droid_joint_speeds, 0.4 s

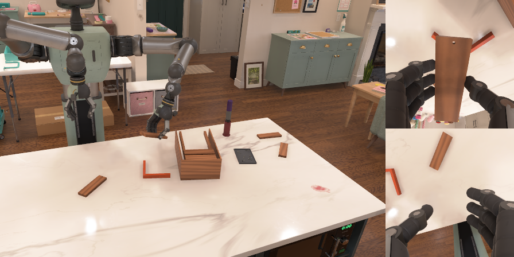R joints 122 18 -110 104 -73 27 -80, 493 -53 1083, 0 0 -100, -26 -97 0, 50, tips 0 -34 145, 23 33 147, 0 33 147, -23 33 147. L joints 102 67 -112 109 -56 13 -23, 519 281 950, 14 -40 -91, 92 40 -3, 39, tips 0 29 145, 23 -28 146, 0 -28 146, -23 -28 146. Torso joints 755. Base. Camera 1889 -147 1729, -81 37 -46, 39 92 5

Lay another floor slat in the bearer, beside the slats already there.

[0.01, 0.00, 0.00, 0.00, -0.01, 0.01, 0.00, 0.61, 0.000, 0.000, 0.000, 0.000, 0.000, 0.000, 0.000, 0.000, 0.000, 0.000, 0.000, 0.000, 0.21, 0.09, -0.25, -0.36, -0.16, -0.06, -1.17, 0.81, 0.000, 0.000, 0.000, 0.000, 0.000, 0.000, 0.000, 0.000, 0.000, 0.000, 0.000, 0.000, -0.006, 0.000, 0.000, 0.000]
